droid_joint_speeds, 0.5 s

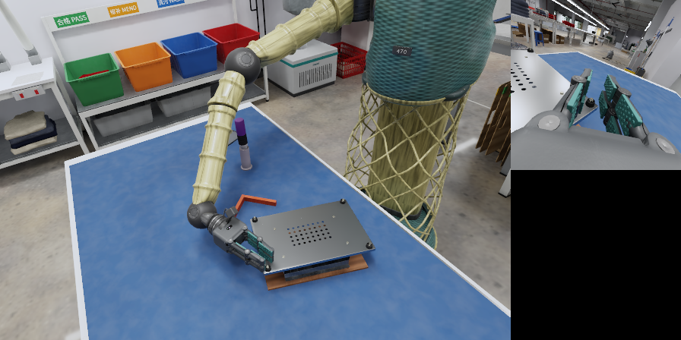R joints 81 20 46 48 40 -68 49, 936 -43 131, 4 99 -10, 100 -4 0, 24. Torso joints 760. Base. Camera 1325 318 831, -59 -53 -61, -61 78 -9

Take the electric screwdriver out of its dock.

[0.30, 0.24, -0.10, 0.41, -0.17, 0.06, -0.15, 0.31, 0.000, 0.000, 0.000, 0.000]
